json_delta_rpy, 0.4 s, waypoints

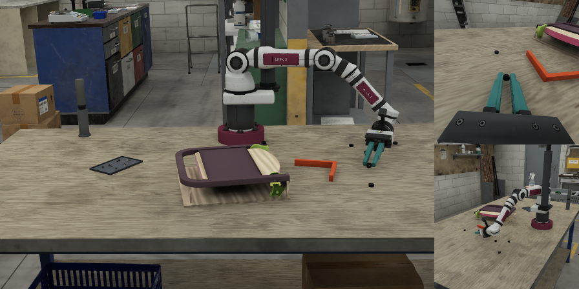R 337 402 25, 84 -38 -39, -42 -91 -1, 15. Camera 2108 45 635, -95 -6 -29, -5 100 -3

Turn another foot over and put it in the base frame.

{"arm": {"position": {"x": -0.1, "y": -0.1, "z": -4.2}, "rotation": {"roll": -0.9, "pitch": -0.6, "yaw": 1.0}, "grip": 0.15}}
